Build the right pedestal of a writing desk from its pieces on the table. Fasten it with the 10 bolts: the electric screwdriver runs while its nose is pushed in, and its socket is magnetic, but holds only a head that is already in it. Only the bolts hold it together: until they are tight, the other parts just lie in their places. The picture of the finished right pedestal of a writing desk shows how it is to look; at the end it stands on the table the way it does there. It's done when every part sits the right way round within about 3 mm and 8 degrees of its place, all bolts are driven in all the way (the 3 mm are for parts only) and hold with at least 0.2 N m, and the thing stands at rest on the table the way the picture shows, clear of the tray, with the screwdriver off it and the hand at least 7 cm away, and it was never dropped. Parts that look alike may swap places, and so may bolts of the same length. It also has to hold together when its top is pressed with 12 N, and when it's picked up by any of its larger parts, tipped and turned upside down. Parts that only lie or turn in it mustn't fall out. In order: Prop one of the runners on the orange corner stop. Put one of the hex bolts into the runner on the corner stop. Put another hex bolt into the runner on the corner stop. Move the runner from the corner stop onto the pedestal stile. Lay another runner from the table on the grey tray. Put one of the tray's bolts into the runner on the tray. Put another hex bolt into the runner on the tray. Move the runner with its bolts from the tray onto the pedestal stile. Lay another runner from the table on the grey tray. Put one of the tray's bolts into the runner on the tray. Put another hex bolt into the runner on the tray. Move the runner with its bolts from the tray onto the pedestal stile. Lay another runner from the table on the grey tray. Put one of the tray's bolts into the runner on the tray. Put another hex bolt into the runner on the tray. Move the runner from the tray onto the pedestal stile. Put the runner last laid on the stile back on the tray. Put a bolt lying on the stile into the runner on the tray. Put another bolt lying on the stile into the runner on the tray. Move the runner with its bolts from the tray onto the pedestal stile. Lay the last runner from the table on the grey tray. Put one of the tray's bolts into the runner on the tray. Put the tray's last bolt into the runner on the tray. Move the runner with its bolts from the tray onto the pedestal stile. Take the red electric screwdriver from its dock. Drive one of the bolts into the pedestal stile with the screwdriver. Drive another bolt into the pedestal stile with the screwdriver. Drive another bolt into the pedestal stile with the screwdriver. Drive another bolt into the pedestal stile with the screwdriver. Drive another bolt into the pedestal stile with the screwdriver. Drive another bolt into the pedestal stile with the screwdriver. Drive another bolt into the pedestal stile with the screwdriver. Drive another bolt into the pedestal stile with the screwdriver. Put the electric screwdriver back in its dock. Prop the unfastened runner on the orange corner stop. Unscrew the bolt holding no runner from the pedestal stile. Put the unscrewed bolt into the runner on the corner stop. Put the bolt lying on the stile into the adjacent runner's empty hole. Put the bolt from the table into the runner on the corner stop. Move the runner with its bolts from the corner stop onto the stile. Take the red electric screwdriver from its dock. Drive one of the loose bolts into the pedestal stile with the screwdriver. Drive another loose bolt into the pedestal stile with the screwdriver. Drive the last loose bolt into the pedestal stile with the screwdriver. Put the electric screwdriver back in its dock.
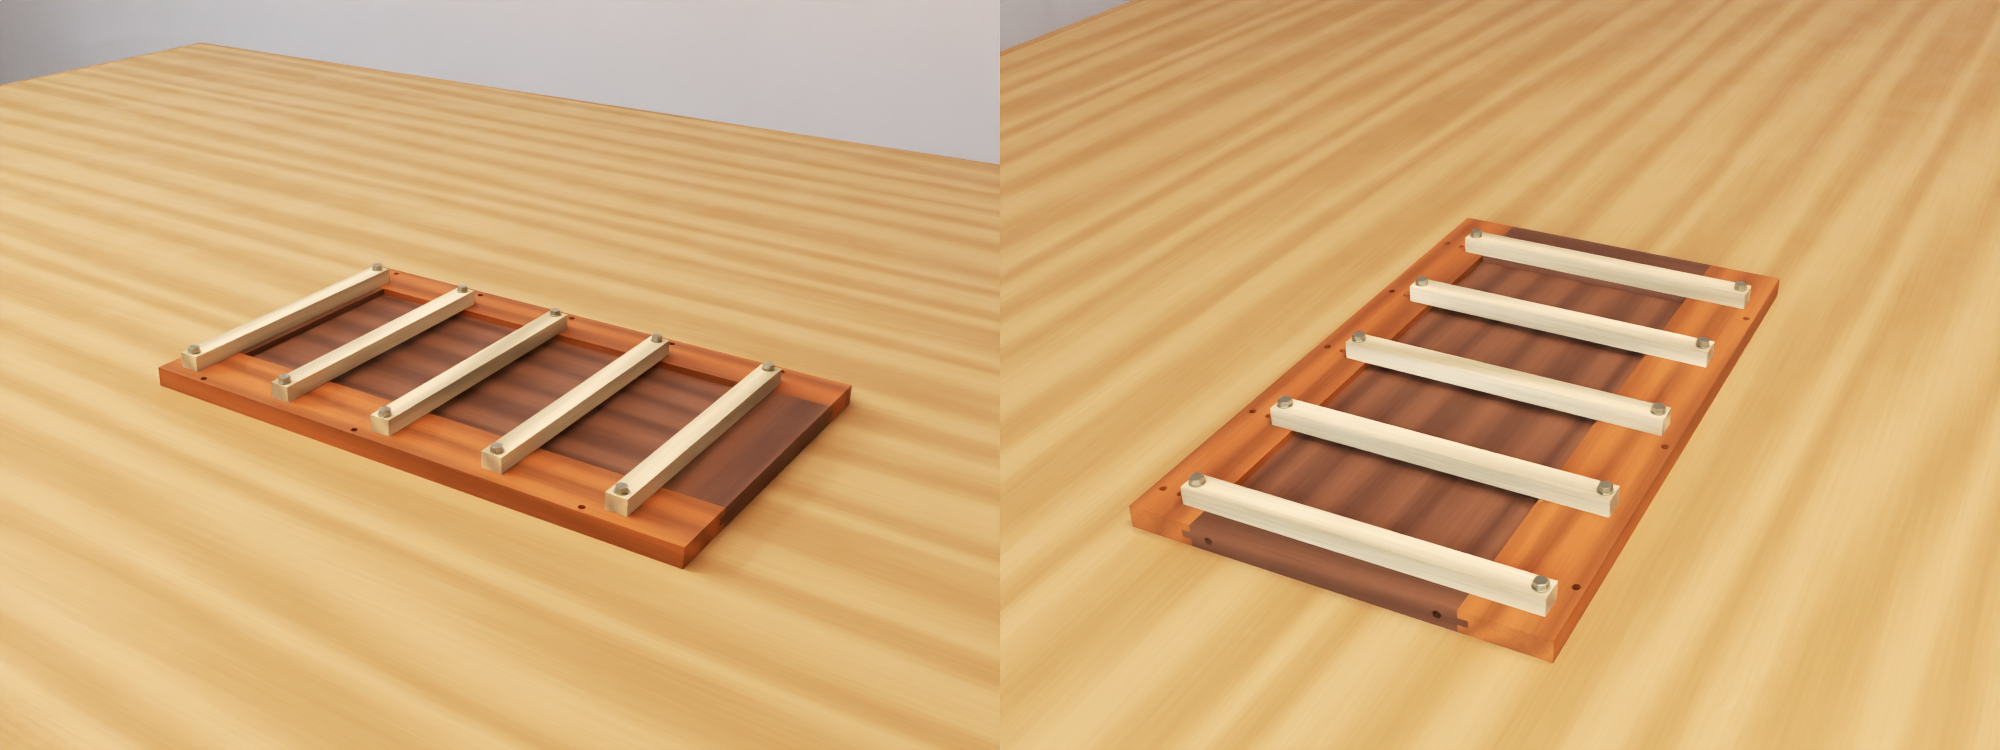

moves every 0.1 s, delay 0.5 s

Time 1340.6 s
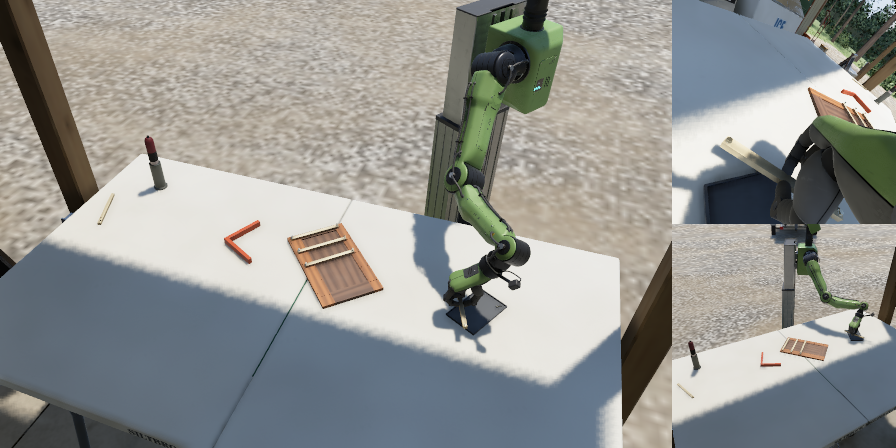C540 R584787506497600501400497507001t518534606i519556608m507544564r490542557e593735576

hold
hold
hold
hold
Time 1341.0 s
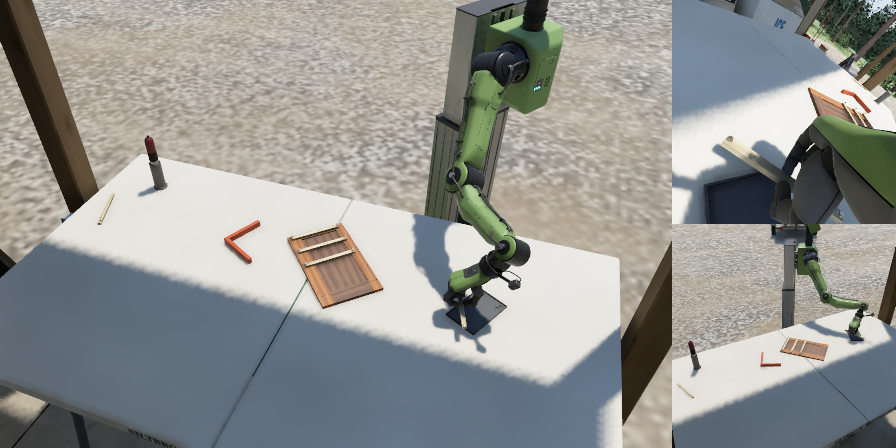C540 R584787506497600501400497507001t518534606i519556608m507544564r490542557e593735576

hold
hold
Ri501495497
hold
hold
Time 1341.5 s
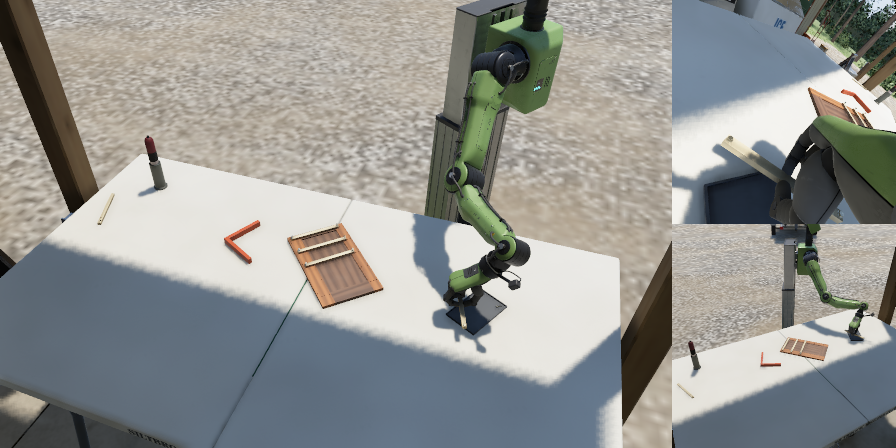C540 R584787506497600501400497507001t518534606i519556608m507544564r490542557e593735576

hold
hold
hold
hold
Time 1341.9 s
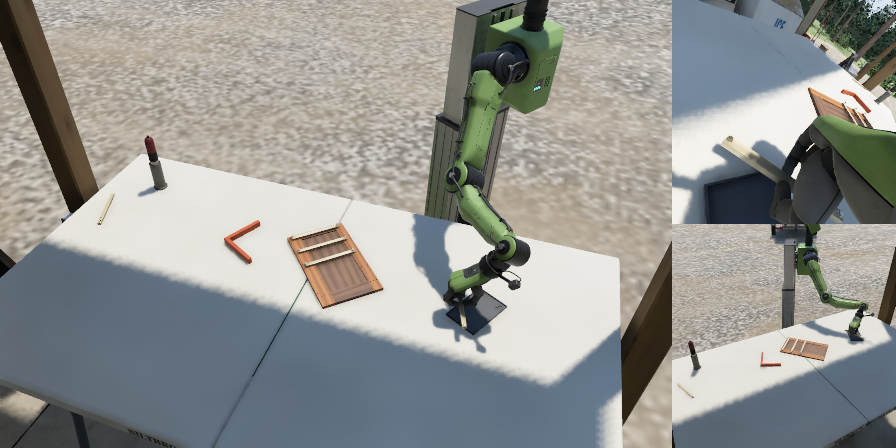C540 R584787506497600501400497507001t518534606i519556608m507544564r490542557e593735576

hold
hold
hold
hold
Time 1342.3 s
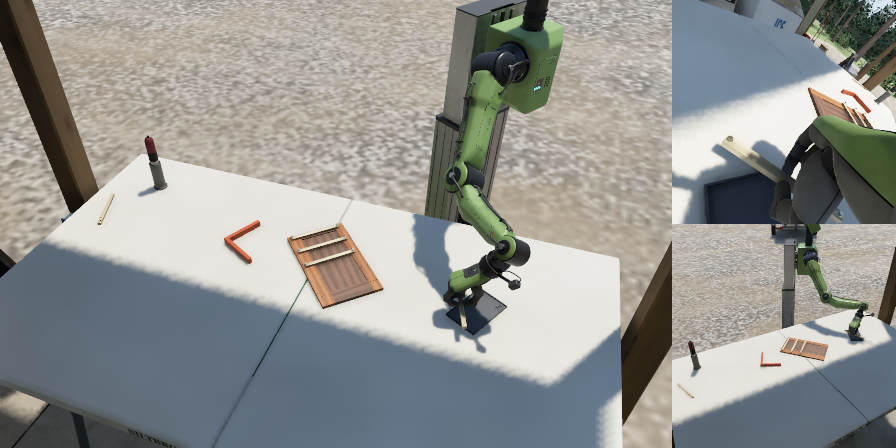C540 R584787506497600501400497507001t518534606i519556608m507544564r490542557e593735576

hold
hold
hold
hold
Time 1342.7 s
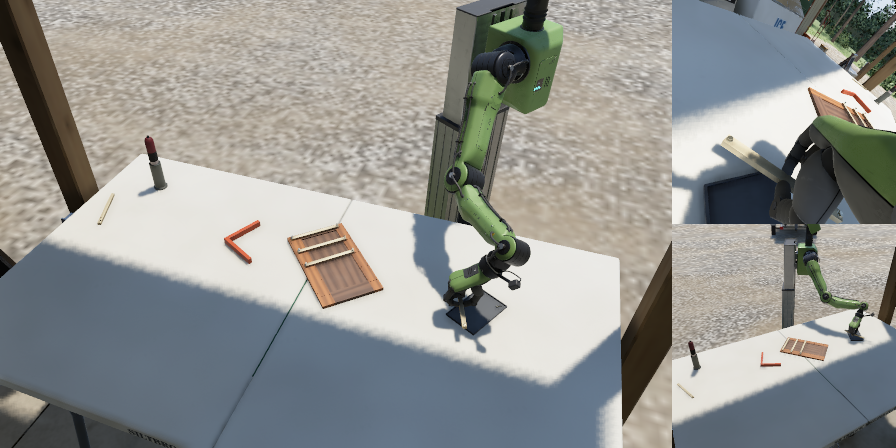C540 R584787506497600501400497507001t518534606i519556608m507544564r490542557e593735576

hold
hold
hold
hold
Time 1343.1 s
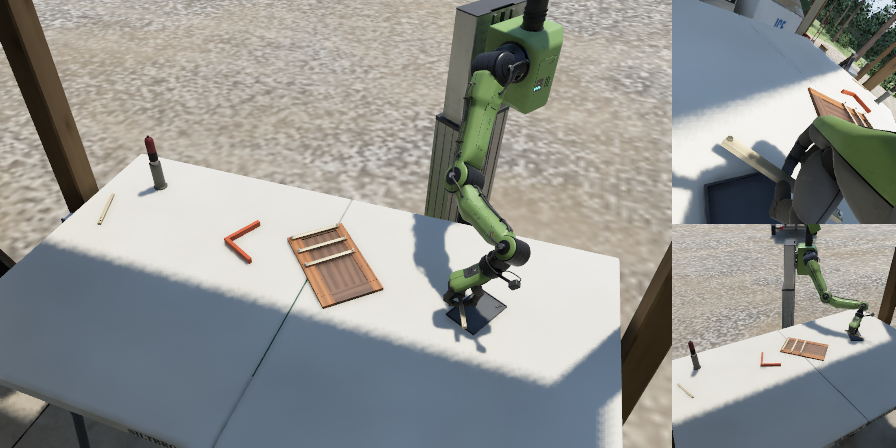C540 R584787506497600501400497507001t518534606i519556608m507544564r490542557e593735576

hold
hold
hold
hold
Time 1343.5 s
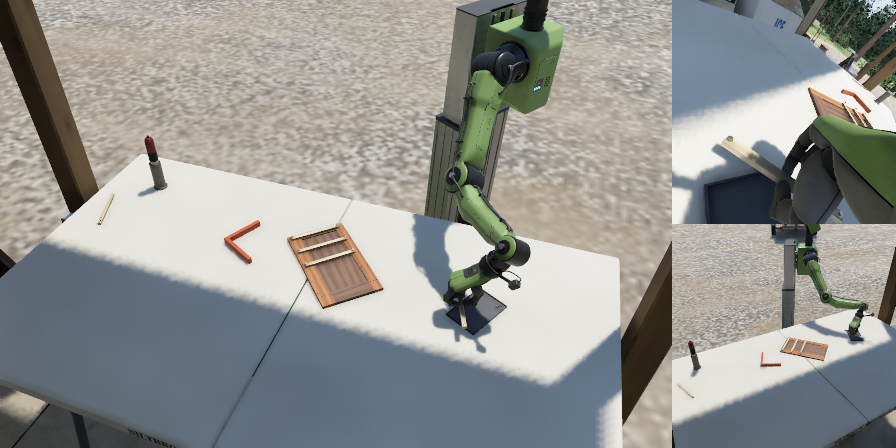C540 R584787506497600501400497507001t518534606i519556608m507544564r490542557e593735576

hold
hold
hold
hold
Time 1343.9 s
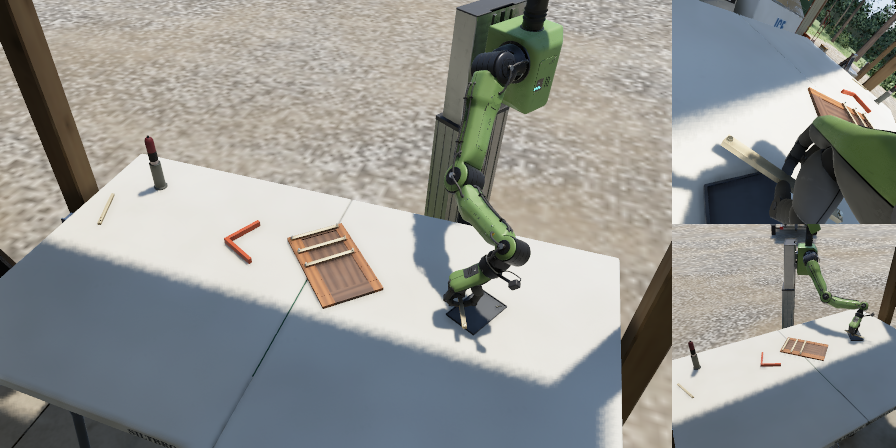C540 R584787506497600501400497507001t518534606i519556608m507544564r490542557e593735576

hold
hold
hold
hold
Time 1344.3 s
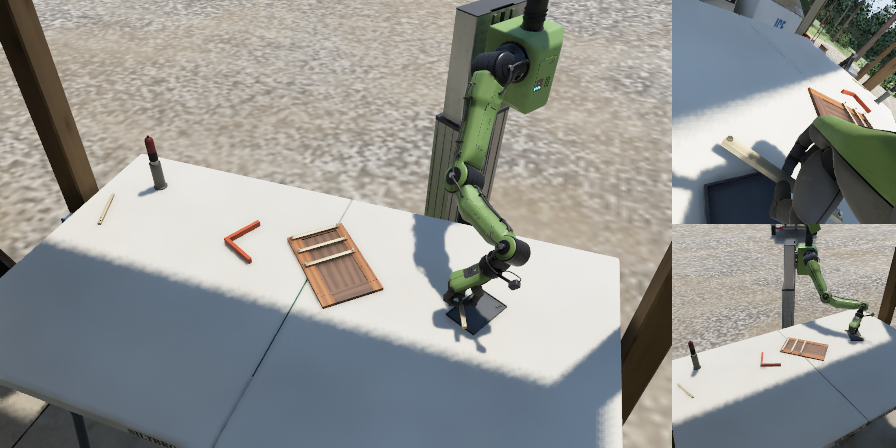C540 R584787506497600501400497507001t518534606i519556608m507544564r490542557e593735576

hold
hold
R498499501
R495499502499499502500
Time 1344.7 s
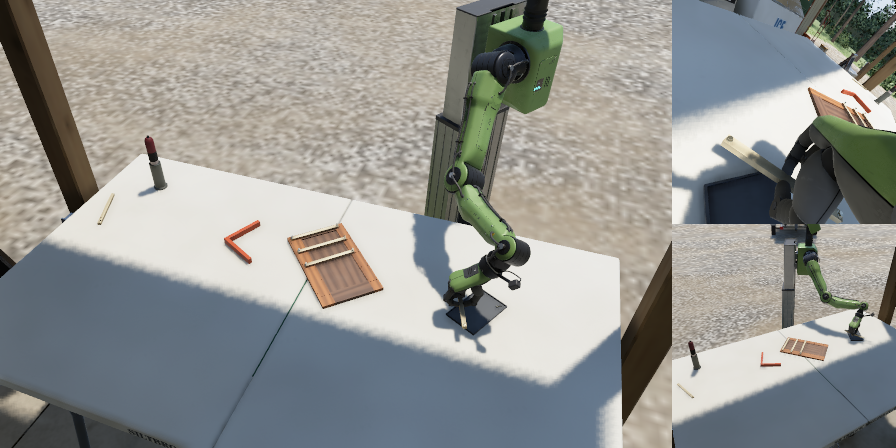C540 R584787506497600501400497507001t518534606i519556608m507544564r490542557e593735576

R490499503499499503500
R485499505500500504500
R481498506500499505500
R477497507500499506500
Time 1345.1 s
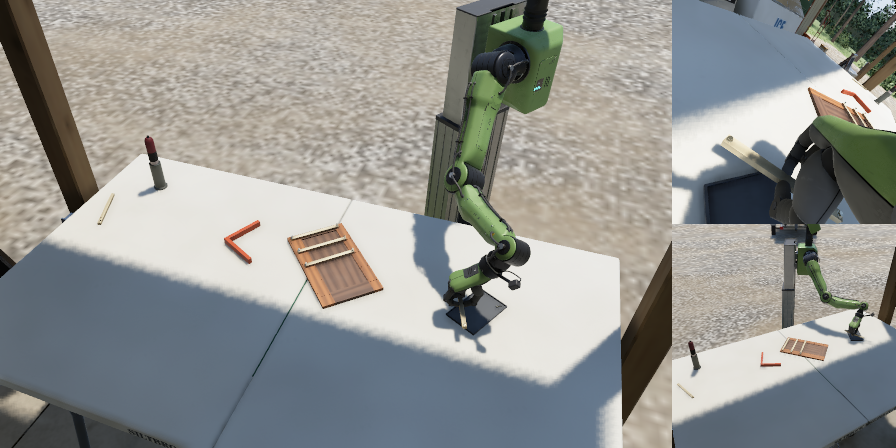C540 R584787506497600501400497507001t518534606i519556608m507544564r490542557e593734576

R475495508500498507500
R473494509500498508500
R472493510500498508500
R473492510500497509500
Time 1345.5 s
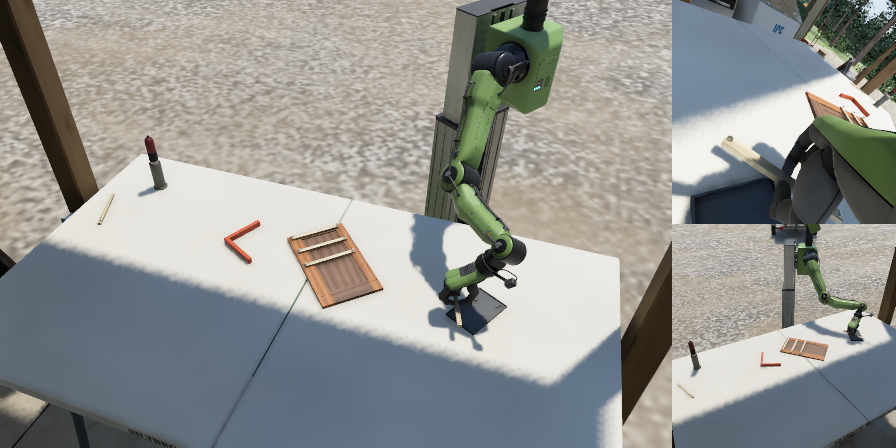C540 R580787507493600500400493506001t518534606i519556608m507544564r490542557e590735578

R473490510500496509500
R473489510500496509500
R474488510501496510500
R475487510501495510500
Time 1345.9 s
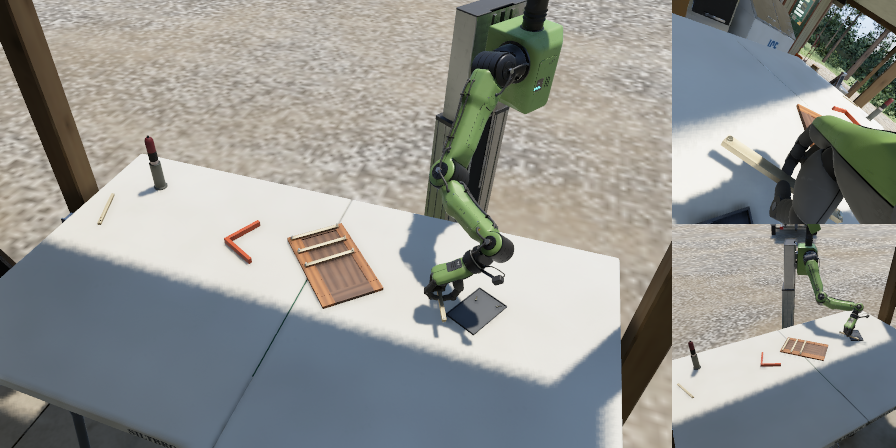C540 R567784511482598500402482503001t518534606i519556608m507544564r490542557e580733583

R477486509501494510500
R480486508501494509500
R483486508502494509500
R486487508502493509500
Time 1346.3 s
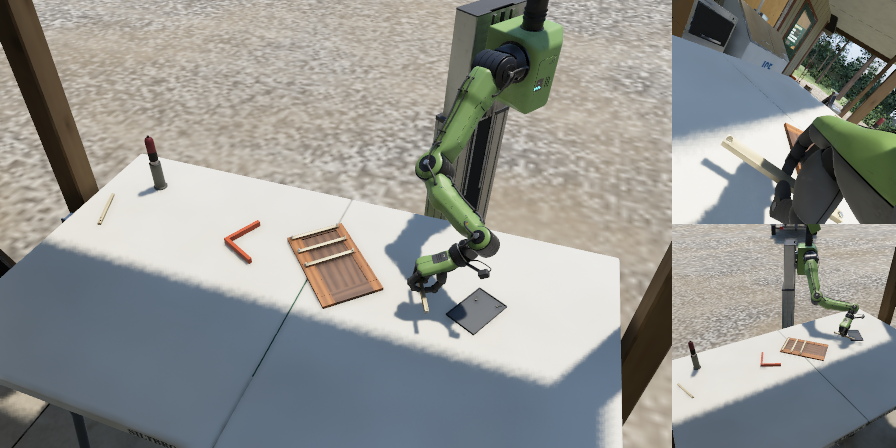C540 R555780515469595498405469498001t518534606i519556608m507544564r490542557e570730588

R488488507502493509500
R490488507503493508500
R493488506503493508500
R495489506503493508500
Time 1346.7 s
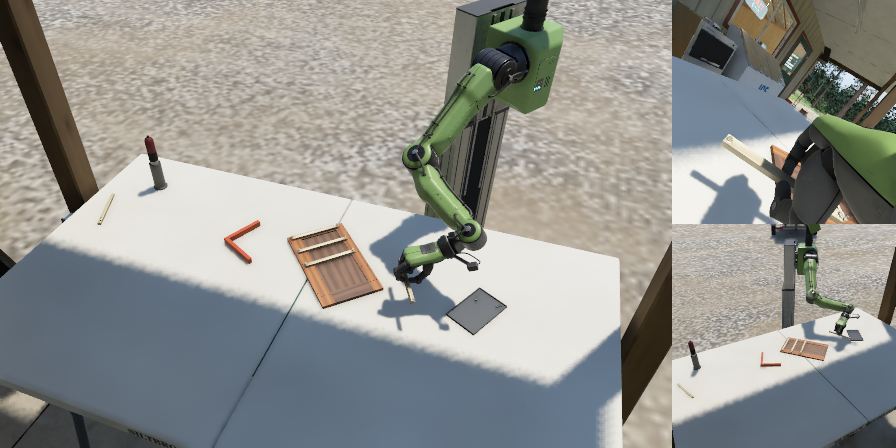C540 R545774518455589496411455489001t518534606i519556608m507544564r490542557e561724591

R496489506504493507500
R498490505504492507500
R500491505504492507500
R501492505504492506500
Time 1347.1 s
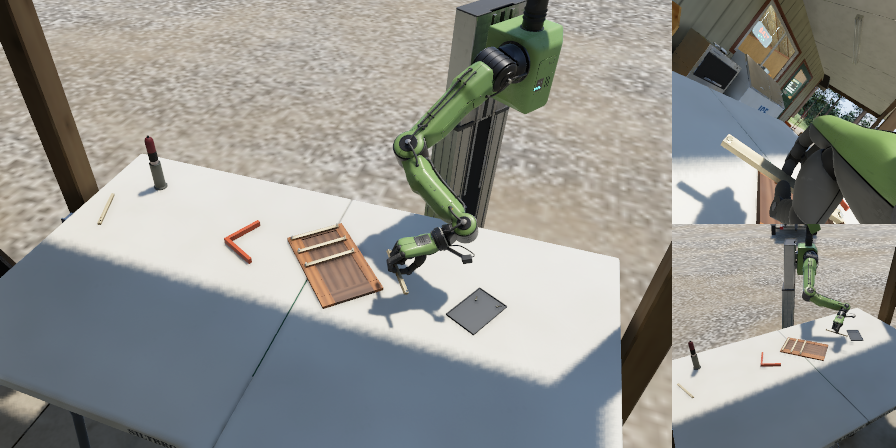C540 R540769521446584494418446479001t518534606i519556608m507544564r490542557e555719593

R502493505505492506500
R504494505505492506500
R505496506505492505500
R506497506505492505500
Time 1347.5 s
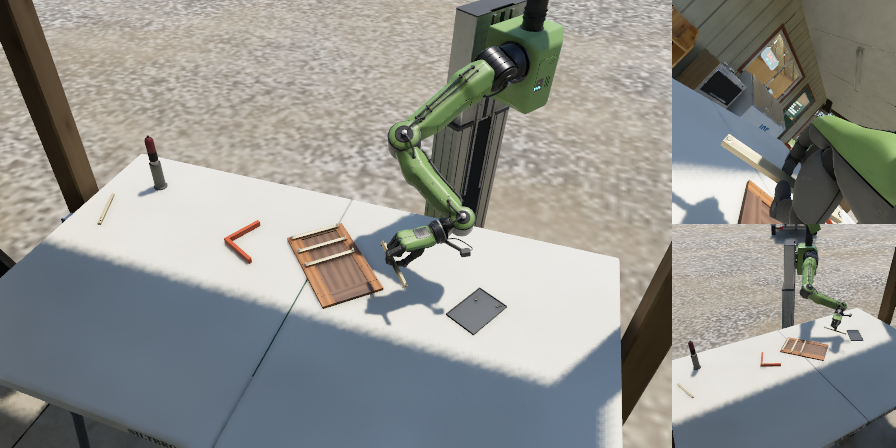C540 R538763523437577491429438465001t518534606i519556608m507544564r490542557e550709594

R506497507506492505500
R507499507506492505500
R507500507506492504500
R508501508507492504500
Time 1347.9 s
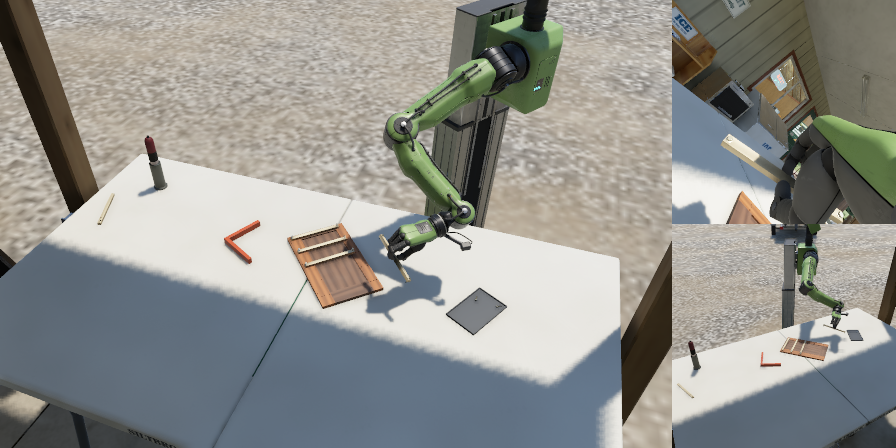C540 R539760525431572488440435453001t518534606i519556608m507544564r490542557e547702593

R508502509507492504500
R509503509507492504500
R510503509507492503500
R510504510507492503500
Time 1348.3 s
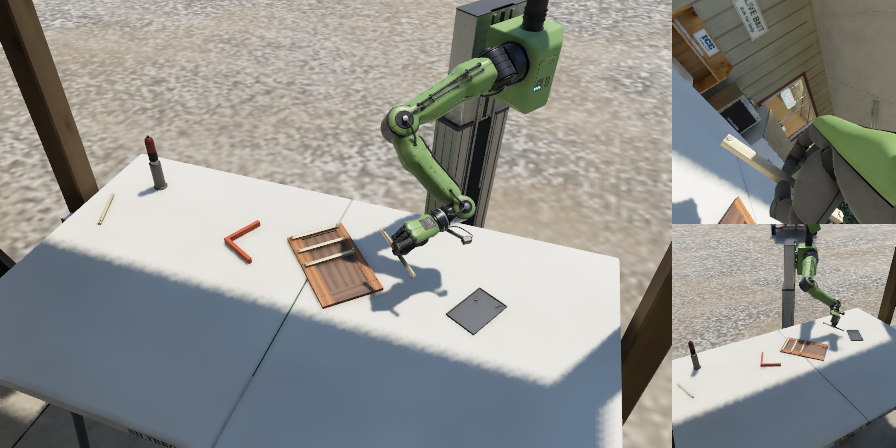C540 R541759528428568485451435442001t518534606i519556608m507544564r490542557e547697592

R509505511508493503500
R509505511508493503500
R509505511507494502500
R508505511506495502500
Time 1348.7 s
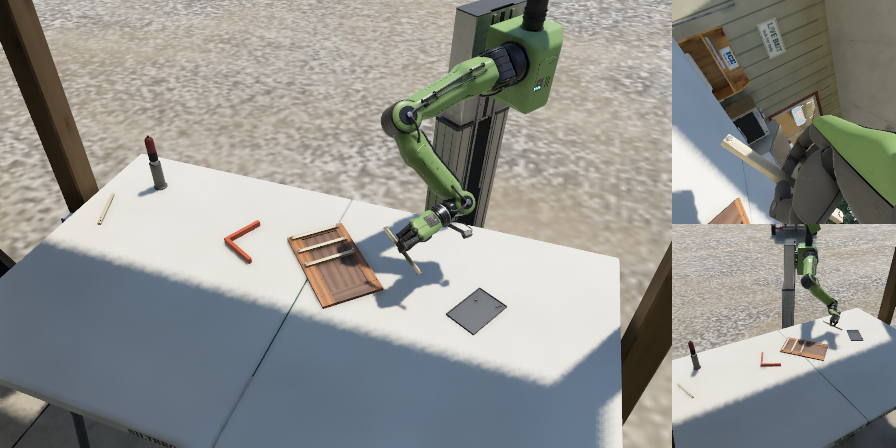C540 R545760532426565483464440429001t518534606i519556608m507544564r490542557e547690588

R506504509505496501500
R504503507504497501500
R503502505503498501500
Ri500496498
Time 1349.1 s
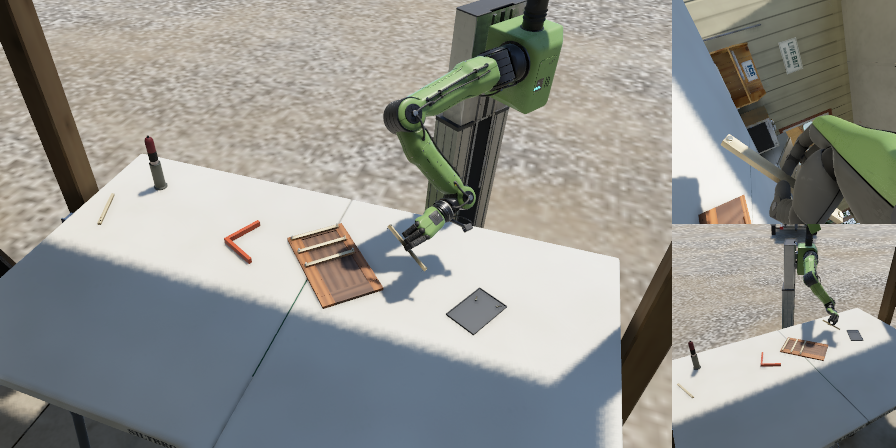C540 R549762536425563481476447419001t518534606i519556608m507544564r490542557e549686585

hold
hold
hold
hold
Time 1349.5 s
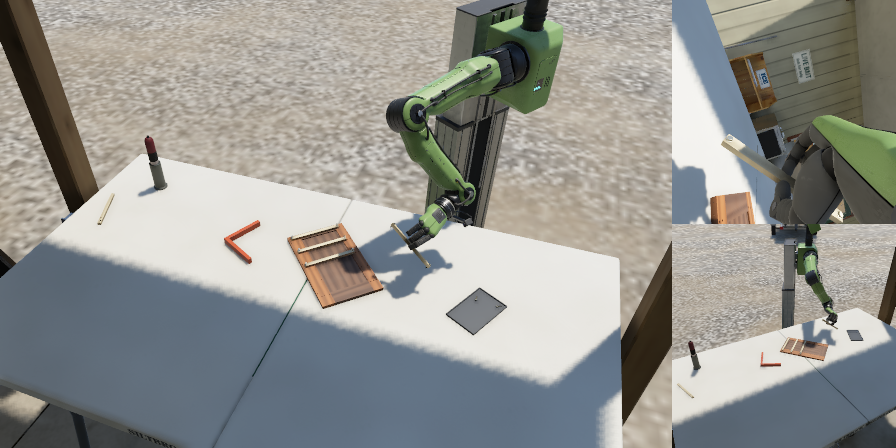C540 R551764540425563481481452414001t518534606i519556608m507544564r490542557e550685583

hold
R501500499500499500500 B500500501
B500500503
R502499499 B500500504
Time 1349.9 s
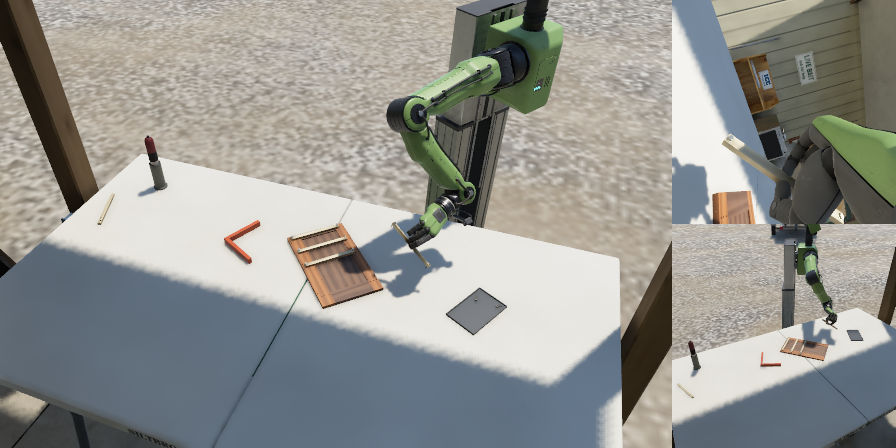C540 R552764540425563481482453414001t518534606i519556608m507544564r490542557e550685583

R502499499 B500500505
R502499499 B500500506
R502500499500499500500 B500500507
R502500499 B500500507
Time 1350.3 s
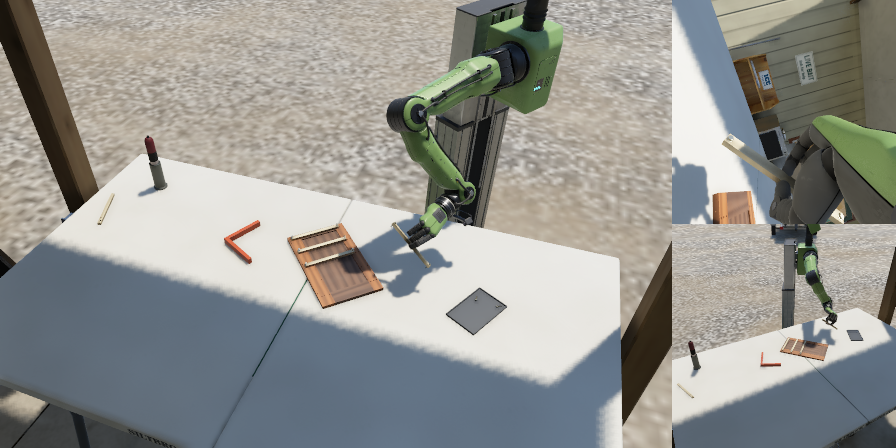C540 R552764540425563481483453414001t518534606i519556608m507544564r490542557e551684582

R502499499 B500500508
R502499499 B500500509
R502499499500499499500 B500500511
R502500499 B500500512
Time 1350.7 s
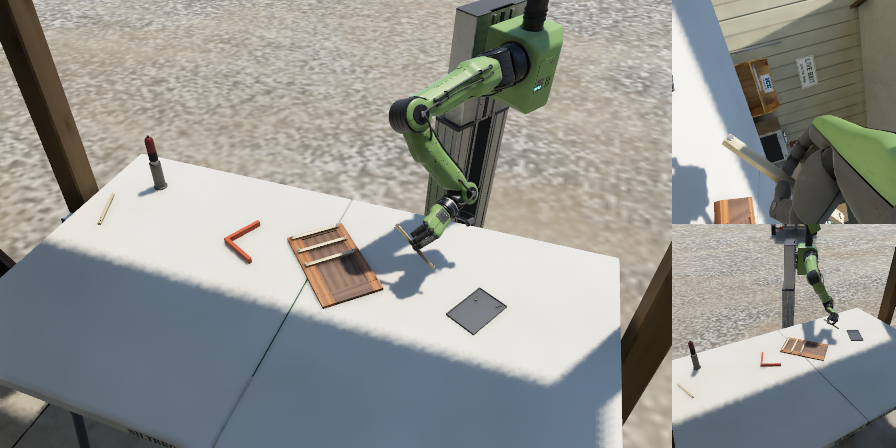C540 R555764538425563479484453413001t518534606i519556608m507544564r490542557e553684581

R502499499 B500500512
R502499499 B500500513
R502500499 B499500514
R502500499 B499500515
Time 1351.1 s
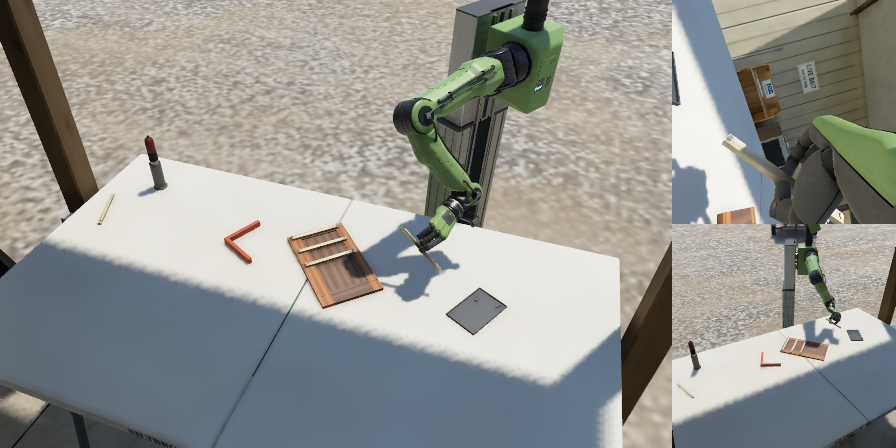C540 R559764535426563477487453413001t518534606i519556608m507544564r490542557e556684578

R502499500500499500500 B500500516
R502499500 B500500517
R502499499 B500500517
B500500518
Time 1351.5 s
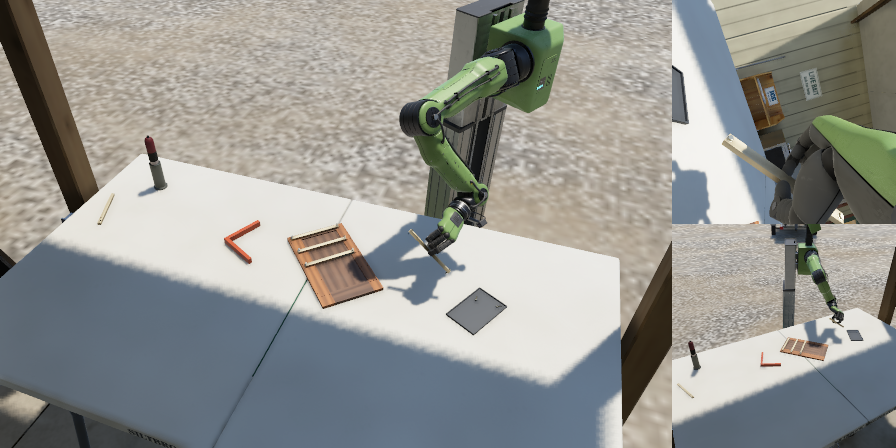C540 R565763531428564473491453412001t518534606i519556608m507544564r490542557e559684575

R501499500 B500500518
R501500500500499500500 B500500519
R502500499t500503499 B500500520
R502499499 B500500521
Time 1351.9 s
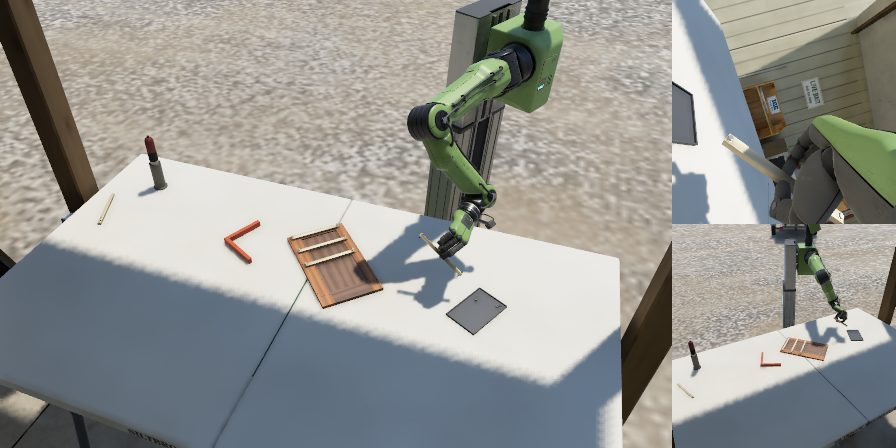C540 R573763528429564469496453412001t518534606i519556608m507544564r490542557e565684570

R502499500 B499500521
B499500521
R501500500500499500500 B500500522
R502499499 B500500523
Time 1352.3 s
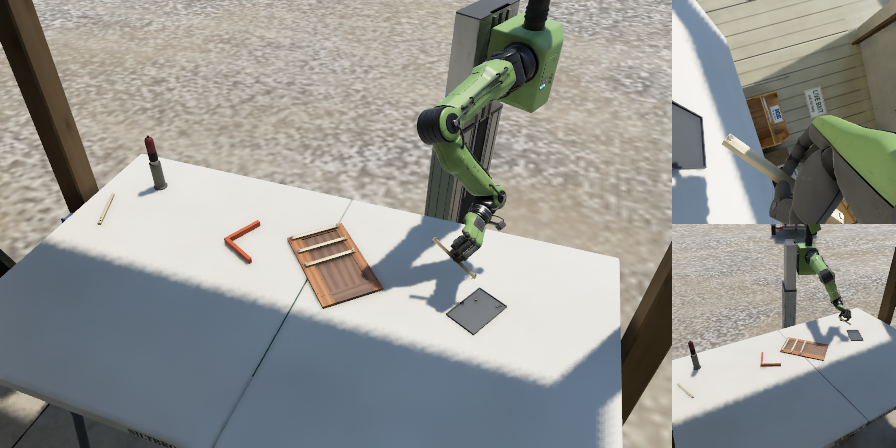C540 R582763524431564465502453412001t518534606i519556608m507544564r490542557e572683565

B500500523
R501500500i501496497 B500500524
B500500524
R501500500 B500500524
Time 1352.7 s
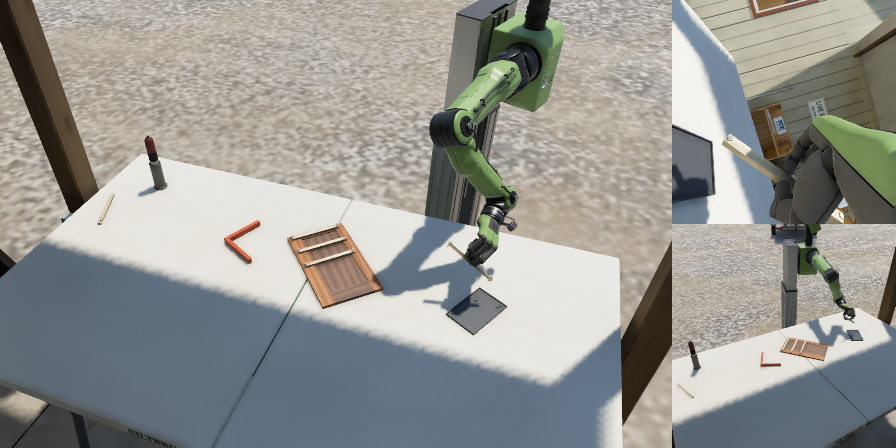C540 R592763520434564460507453412001t518534606i519556608m507544564r490542557e579683561

B500500524
R501499500500500500500 B499500525
B499500525
B500500525
